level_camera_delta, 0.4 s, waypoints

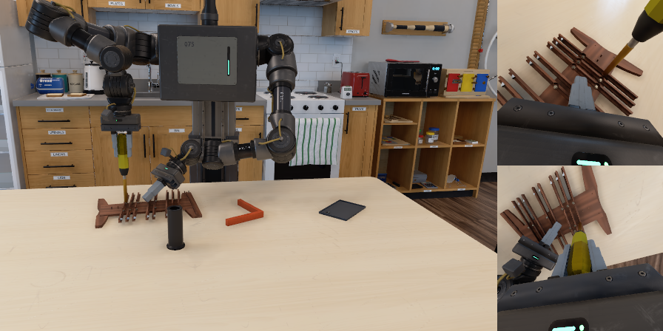R -385 321 1264, 0 100 0, -100 0 -8, 29. L -313 463 1256, -60 57 -56, -68 0 73, 0. Base. Camera 503, 1 27 96, 100 -2 0

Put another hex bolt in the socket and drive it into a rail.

R500504500500500500471 L500505500 B500500500
